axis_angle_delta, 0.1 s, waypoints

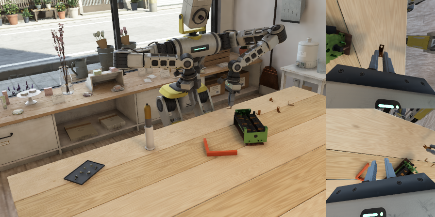R 337 -188 175, -3 21 -98, -47 86 19, 23. L 266 98 69, 2 -11 -99, -94 33 -6, 13. Base. Camera 1536 -977 760, -82 42 -40, 48 88 -5

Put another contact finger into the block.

right position: 0.6 1.0 -0.3; rotation: 0.72 0.28 -0.64 9.7
left position: 0.6 -0.2 1.6; rotation: -0.97 -0.19 -0.13 7.9; gripper: 0.0
base: 0.0 0.0 0.1
